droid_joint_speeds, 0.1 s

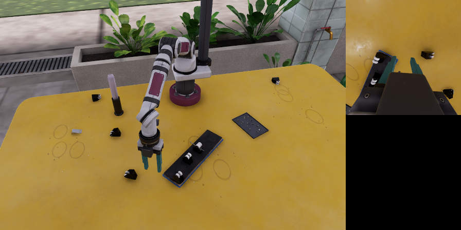R joints 25 56 60 -19 70 -19, 500 -230 93, 7 -2 -100, -44 -90 -2, 40. Camera 1053 -237 860, -73 11 -68, 18 98 -2

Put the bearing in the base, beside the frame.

[0.41, -0.09, 0.14, -0.03, -0.26, -1.31, 0.50]
